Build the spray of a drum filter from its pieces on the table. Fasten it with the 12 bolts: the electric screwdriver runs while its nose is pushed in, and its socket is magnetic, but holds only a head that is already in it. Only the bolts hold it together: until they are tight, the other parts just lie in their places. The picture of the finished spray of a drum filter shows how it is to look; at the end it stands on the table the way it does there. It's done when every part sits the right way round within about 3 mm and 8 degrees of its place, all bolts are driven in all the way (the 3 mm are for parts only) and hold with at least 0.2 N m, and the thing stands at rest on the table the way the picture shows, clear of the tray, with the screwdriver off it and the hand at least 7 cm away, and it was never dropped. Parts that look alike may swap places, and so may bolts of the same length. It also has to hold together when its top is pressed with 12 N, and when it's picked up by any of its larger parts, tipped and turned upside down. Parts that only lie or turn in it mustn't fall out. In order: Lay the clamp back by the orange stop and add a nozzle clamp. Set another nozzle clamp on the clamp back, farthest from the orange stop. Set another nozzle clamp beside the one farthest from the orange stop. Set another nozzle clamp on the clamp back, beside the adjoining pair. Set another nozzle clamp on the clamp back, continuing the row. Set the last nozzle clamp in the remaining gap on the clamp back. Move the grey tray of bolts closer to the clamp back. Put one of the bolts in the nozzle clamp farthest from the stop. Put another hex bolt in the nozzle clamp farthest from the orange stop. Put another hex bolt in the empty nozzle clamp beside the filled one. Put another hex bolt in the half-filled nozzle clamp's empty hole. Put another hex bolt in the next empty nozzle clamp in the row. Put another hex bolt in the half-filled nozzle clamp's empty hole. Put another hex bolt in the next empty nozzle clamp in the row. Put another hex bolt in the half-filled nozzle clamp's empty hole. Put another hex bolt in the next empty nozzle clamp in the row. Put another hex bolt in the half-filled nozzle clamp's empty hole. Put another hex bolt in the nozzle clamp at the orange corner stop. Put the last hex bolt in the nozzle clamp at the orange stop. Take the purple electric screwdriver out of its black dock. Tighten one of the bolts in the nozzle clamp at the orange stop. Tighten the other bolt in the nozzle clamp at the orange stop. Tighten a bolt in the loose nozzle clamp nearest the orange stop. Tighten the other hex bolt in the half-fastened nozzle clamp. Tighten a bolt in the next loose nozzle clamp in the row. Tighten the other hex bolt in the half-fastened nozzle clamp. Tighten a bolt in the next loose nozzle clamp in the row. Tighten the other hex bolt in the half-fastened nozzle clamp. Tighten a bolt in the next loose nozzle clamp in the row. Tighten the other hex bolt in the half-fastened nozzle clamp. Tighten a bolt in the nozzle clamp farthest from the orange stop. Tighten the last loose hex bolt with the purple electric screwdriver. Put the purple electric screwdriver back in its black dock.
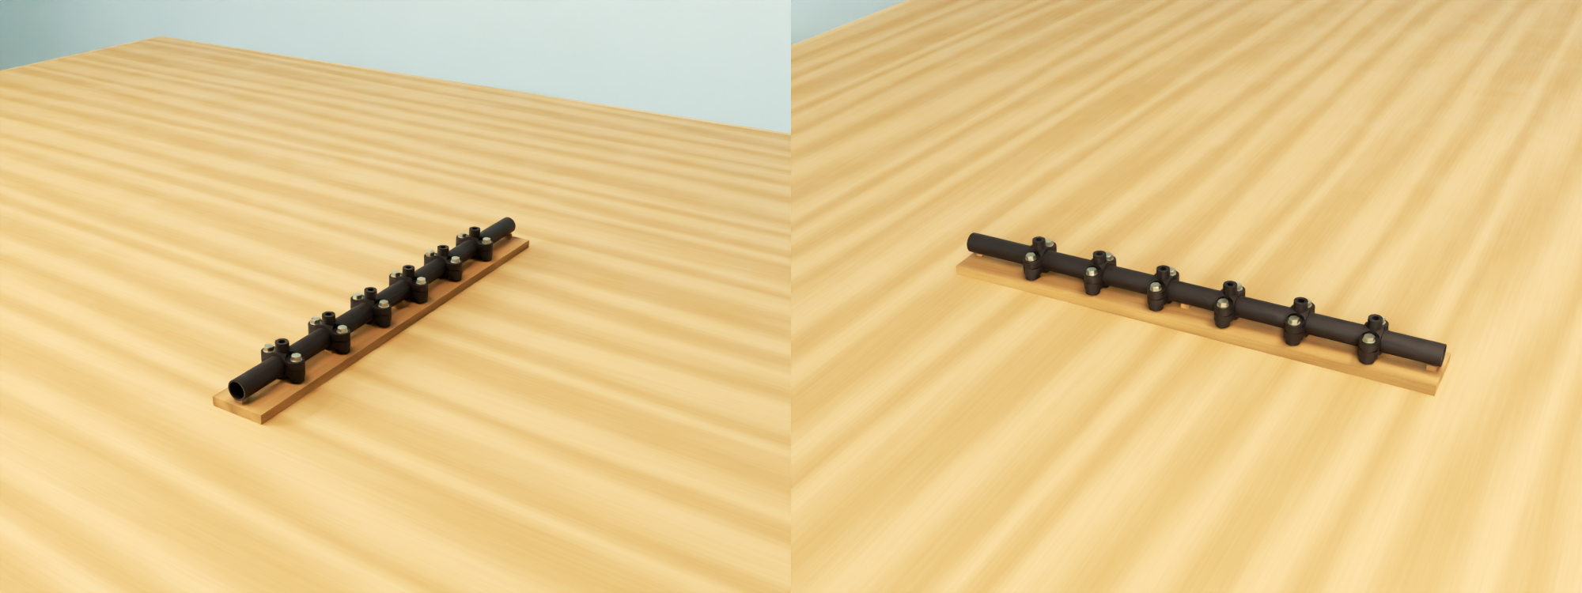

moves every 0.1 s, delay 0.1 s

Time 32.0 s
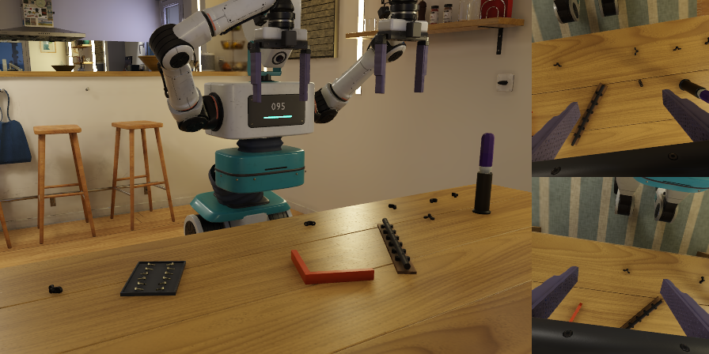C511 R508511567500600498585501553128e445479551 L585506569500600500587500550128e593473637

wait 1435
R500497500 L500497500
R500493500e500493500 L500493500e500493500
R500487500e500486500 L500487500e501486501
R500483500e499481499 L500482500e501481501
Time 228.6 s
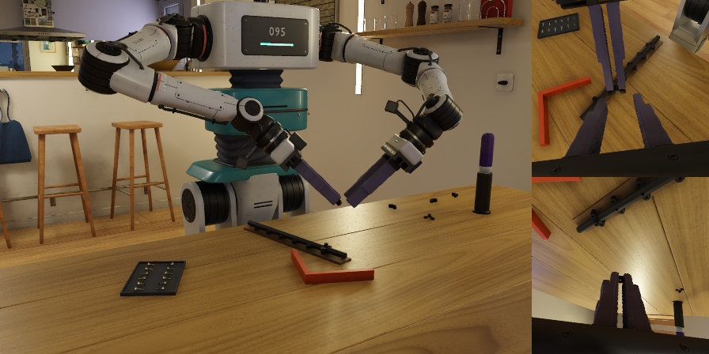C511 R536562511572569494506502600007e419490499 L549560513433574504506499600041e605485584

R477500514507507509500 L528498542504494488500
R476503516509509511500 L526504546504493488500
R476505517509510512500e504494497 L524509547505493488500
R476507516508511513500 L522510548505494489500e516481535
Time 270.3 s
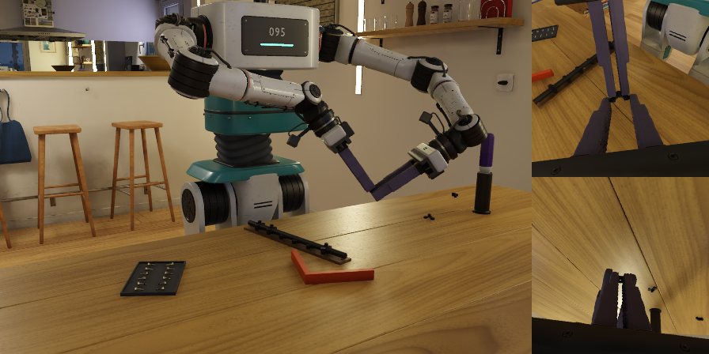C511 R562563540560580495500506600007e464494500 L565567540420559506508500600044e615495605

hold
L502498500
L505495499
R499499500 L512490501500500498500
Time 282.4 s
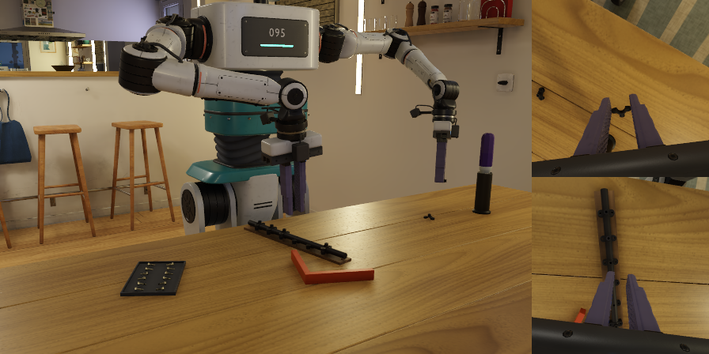C511 R516569522506598517589487543019e441492496 L624572603494598482548519586029e609470679

R514491495507510500500 L471497467492516499500
R514492495508510500500 L472497467491517498500
R514491495508509500500 L471497466491517498500
R514491495507509500500 L471497466492516498500
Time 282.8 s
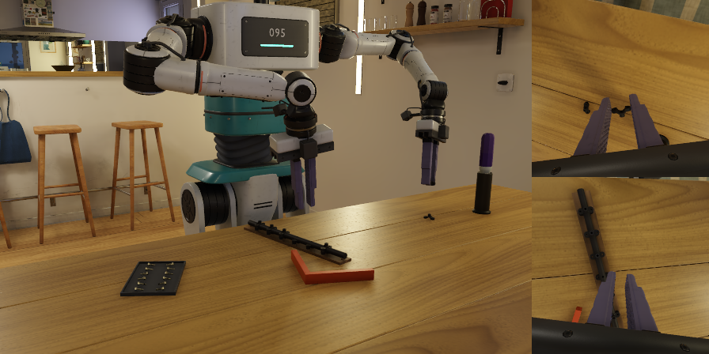C511 R523565520509596528595483527016e443492496 L611571588491595471569527567029e612472674

R514492494507509500500 L471497467492516497500
R514493495508509501500 L471497467491516497500
R514492495508509501500 L471497466490515496500
R514492495508509501500 L472498466490515496500
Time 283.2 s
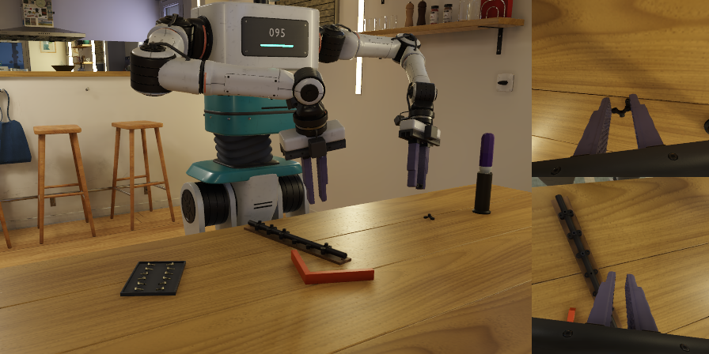C511 R528562518512592536597482513016e447493496 L599569575488592463582530548029e616476667

R514492495508509501500 L472498466491515496500e510509476
R513493495508508502500 L472497466491515495500
R514493495508508502500 L472497466490515494500
R514493495508509502500 L472498466490515494500e508512471
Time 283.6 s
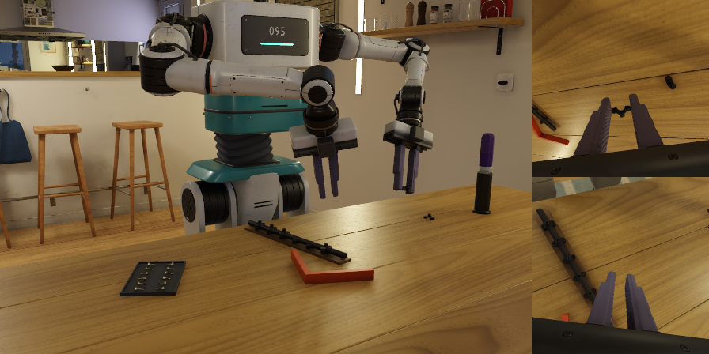C511 R535558515516587547599484496016e452493497 L584568558484586452594528519029e620481656

R515492495508508503500 L472497466490515494500
R515492495508508503500 L472496465490514493500
R516493497508508503500 L471497465490514493500
R516496497508508503500 L472497465490513493500
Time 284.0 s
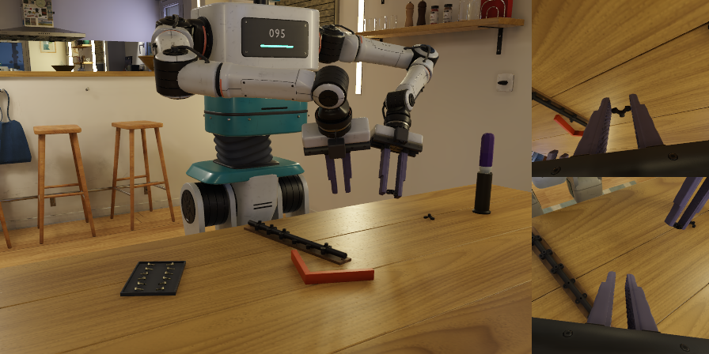C511 R542554514518581556598490482016e459494498 L571567543481580444598519494029e622487641

R516497499509508503500 L473498466490513493500
R516499501509507503500 L473497467490512492500
R515503504508506503500 L475497470491511493500
R512507508506506503500 L479498475492509494500
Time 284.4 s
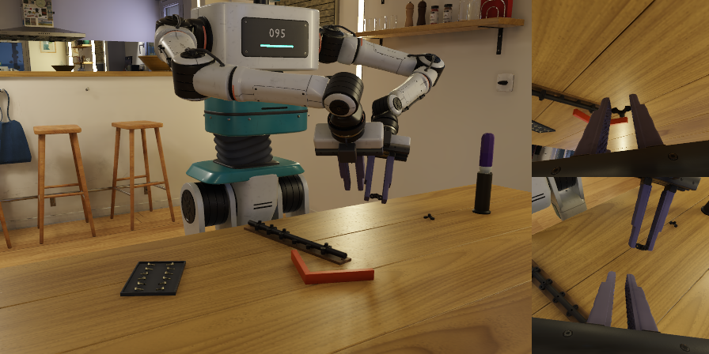C511 R548554514521574564596497472016e468496501 L560566530478575437597507475029e621494627

R509509510504504502500 L485498481494507495500
R506509509502502501500 L490498488496504497500
R504509508 L495499493498502499500
R502508506
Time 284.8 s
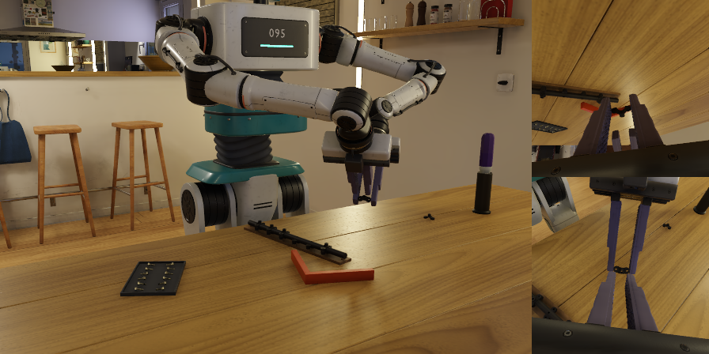C511 R552557518522571567594502467016e471499503 L554565523477571433594499467029e619497621

R501505504
R500502502
hold
hold
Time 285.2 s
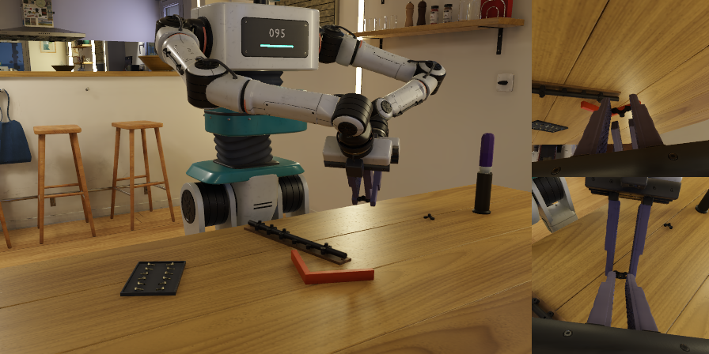C511 R553559519522571567594502467016e471499503 L554565523477571433594499466029e619497621

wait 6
R500501501
R501503503
R502505505
R502507506
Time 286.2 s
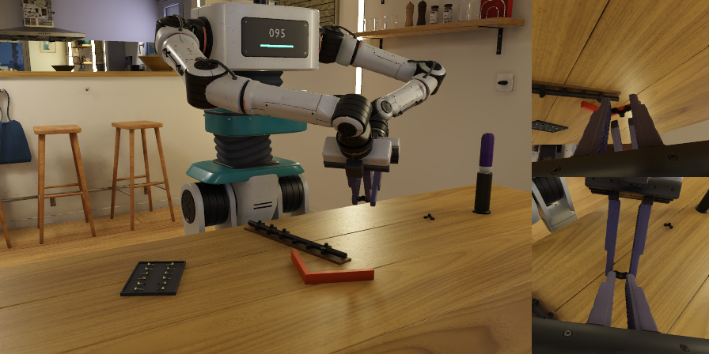C511 R553560520522571567594502467016e471500504 L554565523477571433594499466029e619497621

R502506506
R502504504
R501502502
hold
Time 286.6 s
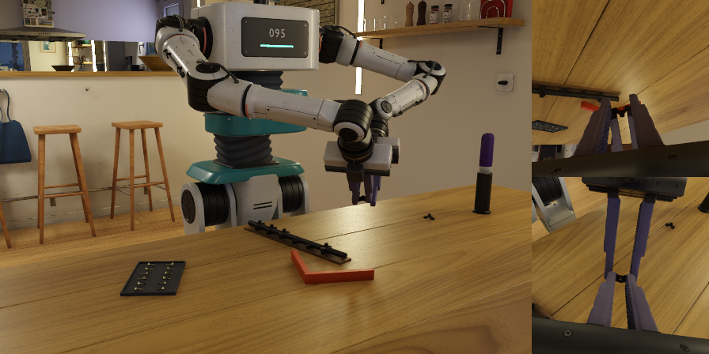C511 R554562522522571567594502467016e471501504 L554565523477571433594499466029e619497621

hold
R500500500500501500484
hold
R500500500500500500500
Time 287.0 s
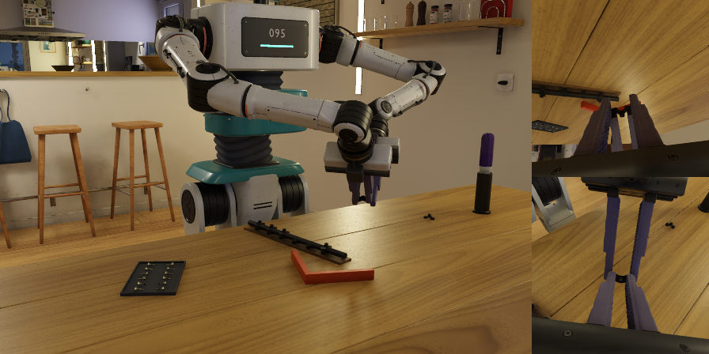C511 R554562522522571566594502466016e471501504 L554565523477571433594499466029e619497621

hold
hold
hold
hold
